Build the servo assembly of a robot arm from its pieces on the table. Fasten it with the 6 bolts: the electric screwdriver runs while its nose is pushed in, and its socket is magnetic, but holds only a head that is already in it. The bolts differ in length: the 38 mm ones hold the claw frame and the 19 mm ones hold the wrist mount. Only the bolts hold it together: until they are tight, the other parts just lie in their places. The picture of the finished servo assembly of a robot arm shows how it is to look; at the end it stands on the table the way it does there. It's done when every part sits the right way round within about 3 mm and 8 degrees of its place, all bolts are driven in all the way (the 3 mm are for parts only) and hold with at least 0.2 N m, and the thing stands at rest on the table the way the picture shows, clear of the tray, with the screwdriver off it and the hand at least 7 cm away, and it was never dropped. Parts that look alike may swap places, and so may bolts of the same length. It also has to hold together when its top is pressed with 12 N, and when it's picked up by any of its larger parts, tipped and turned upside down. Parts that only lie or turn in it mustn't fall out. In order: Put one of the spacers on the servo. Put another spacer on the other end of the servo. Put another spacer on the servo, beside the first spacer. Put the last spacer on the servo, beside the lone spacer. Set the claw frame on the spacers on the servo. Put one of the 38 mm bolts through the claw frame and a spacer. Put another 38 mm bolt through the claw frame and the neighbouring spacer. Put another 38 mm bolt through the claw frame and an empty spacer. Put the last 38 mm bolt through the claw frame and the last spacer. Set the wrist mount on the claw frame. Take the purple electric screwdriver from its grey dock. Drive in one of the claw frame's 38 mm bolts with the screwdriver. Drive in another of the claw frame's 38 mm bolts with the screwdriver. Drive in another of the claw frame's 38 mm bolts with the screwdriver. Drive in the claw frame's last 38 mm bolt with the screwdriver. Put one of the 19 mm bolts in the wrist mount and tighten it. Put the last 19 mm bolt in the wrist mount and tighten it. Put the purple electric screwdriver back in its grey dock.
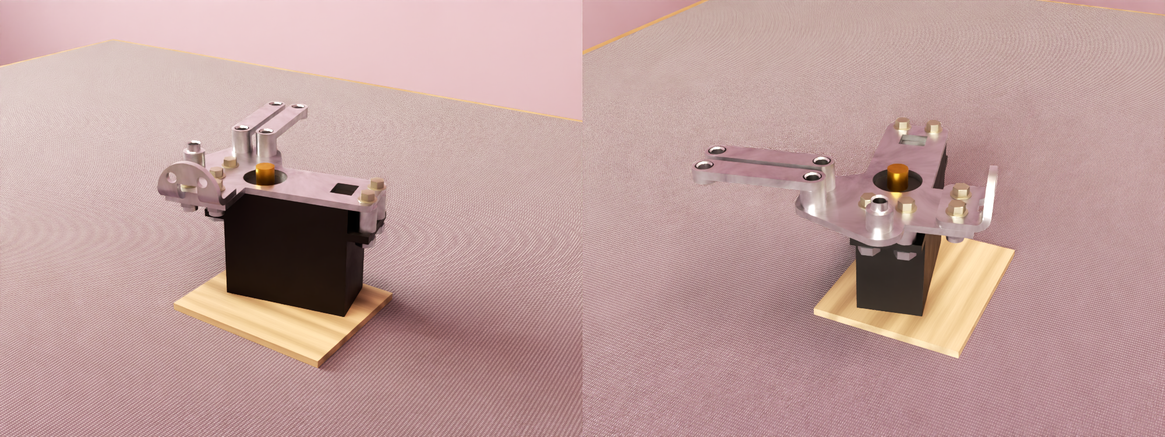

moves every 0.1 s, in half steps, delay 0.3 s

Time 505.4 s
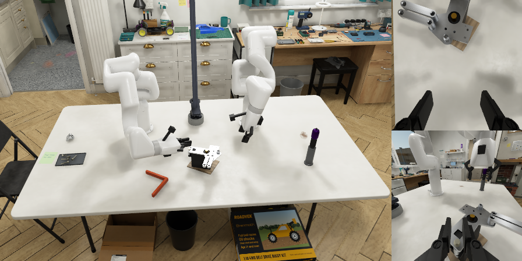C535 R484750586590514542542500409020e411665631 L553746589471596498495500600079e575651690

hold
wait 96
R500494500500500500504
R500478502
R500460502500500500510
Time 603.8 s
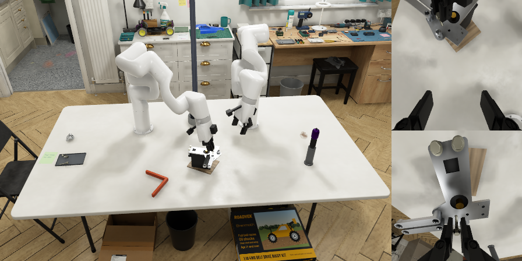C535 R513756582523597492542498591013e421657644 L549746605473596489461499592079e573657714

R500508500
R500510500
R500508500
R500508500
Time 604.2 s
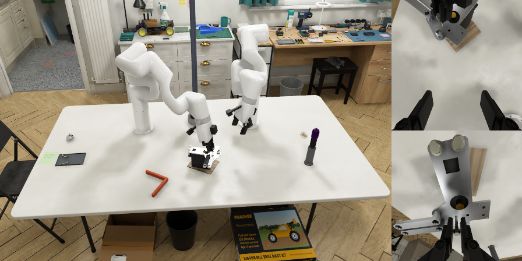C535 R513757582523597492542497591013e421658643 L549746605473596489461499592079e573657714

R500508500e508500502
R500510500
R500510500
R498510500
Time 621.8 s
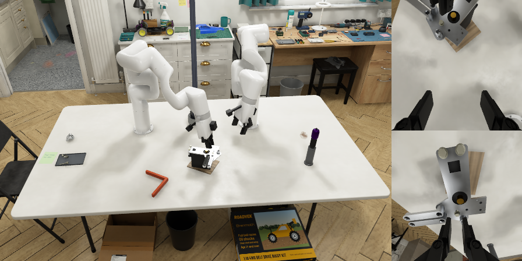C535 R510750582519598491540501592020e422655650 L549746605473596489461499592079e573657714

R396500512495488530505
R392500512497490526500
R390500514497492524500
R396502510499492522500
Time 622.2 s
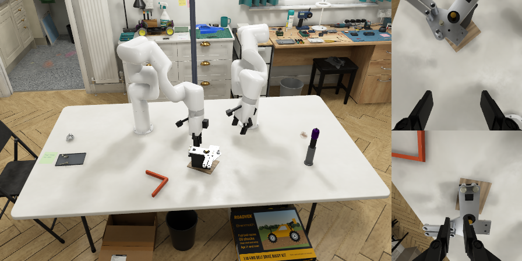C535 R488749583496599487529514595025e422652661 L549746605473596489461499592079e573657714

R394508508499492522503
R396512506499494520500
R402512506499494520500
R400510504501494520500
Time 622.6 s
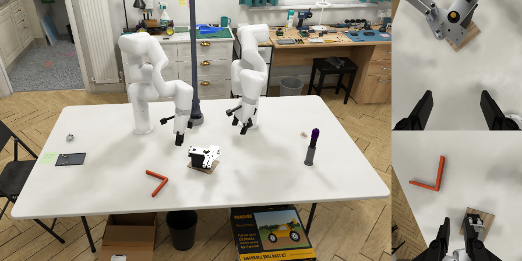C535 R465750585481597485520519596027e422651675 L549746605473596489461499592079e573657714

R400508506501494518503
R396510506499494518500
R398512506499494518500
R392516506501494518500
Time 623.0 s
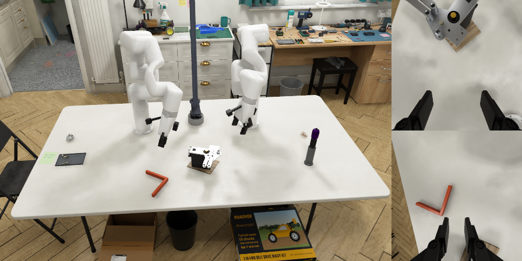C535 R446751586471594484514521597031e423652684 L549746605473596489461499592079e573657714

R396516508501494518500
R398514512501494518500
R400512514501494518503
R400514512501494518500
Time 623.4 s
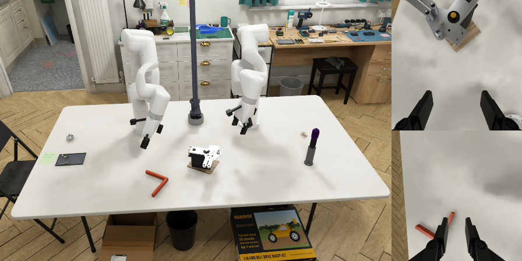C535 R424755587459590482507522597031e424653689 L549746605473596489461499592079e573657714

R398516510501496518500
R400514506501496516500
R398512504501494516500
R400518506501494518500
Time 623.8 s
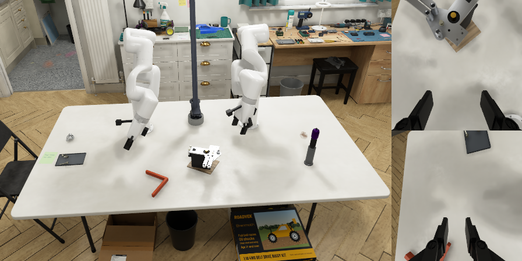C535 R402758590449584482500521598031e426654691 L549746605473596489461499592079e573657714

R404520507501494520500
R406520507501496520500
R404516505501496520500
R404512503503494520500
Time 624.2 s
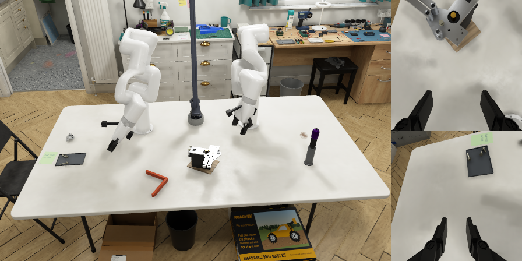C535 R381761591440577481494520598034e428653685 L549746605473596489461500592079e573657714

R396514504503494520500
R394518506503496522500
R396522510503496522500
R398522508503496524500
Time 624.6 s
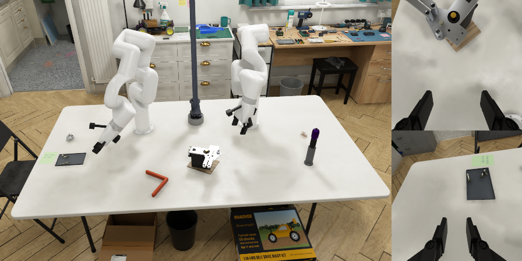C535 R359764592430569480487516598034e422651673 L549746605473596489461500592079e573657714

R396522508505496528500
R404524505507494532500
R406530509507496534500e404528451
R428532505505496532500
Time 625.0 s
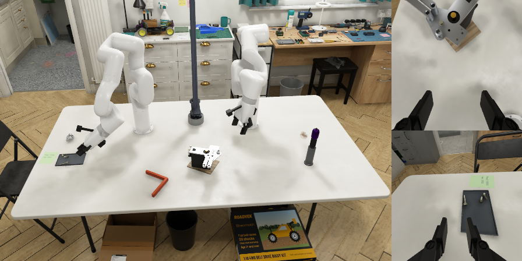C535 R335769595419554479481509598034e406652663 L549746605473596489461499592079e573657714

R450530500505498528500
R474520497503498518500
hold
hold
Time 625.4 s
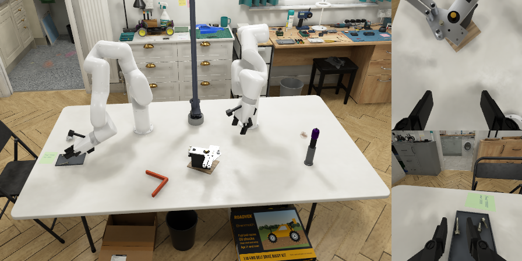C535 R322775596410539480478500598034e388658653 L550746605473596489461499592079e573657714

R502500498500500502500
hold
hold
R500500498
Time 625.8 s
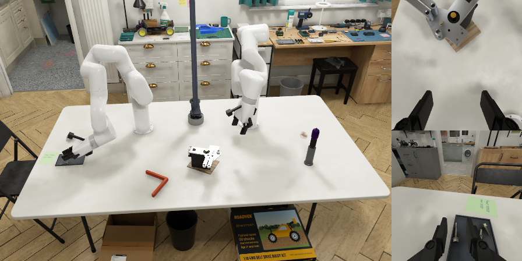C535 R320776596409536479477499597034e386659652 L549746605473596489461499592079e573657714

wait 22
R500500500500500500492
R500510500500502500500
R500522498500504500488
R502530498500506498500
R502528496500506500493
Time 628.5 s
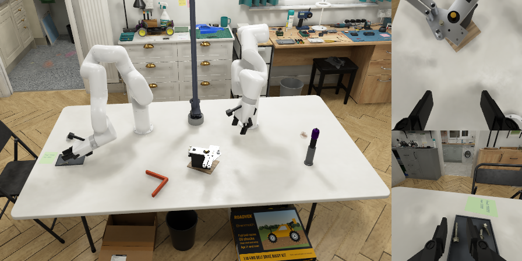C535 R320776596409536479478499597034e385660651 L549746605473596489461499592079e573657714

R500526498
R498522500
R498514500
R502508498
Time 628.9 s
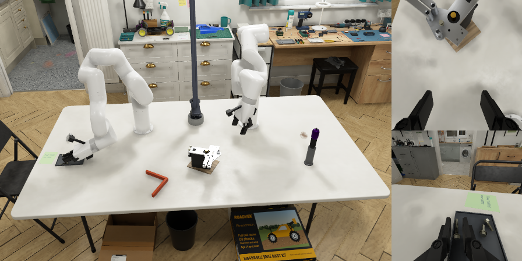C535 R321782595408536483481499598020e380664647 L549746605473596489461499592079e573657714

R500504500
hold
hold
hold
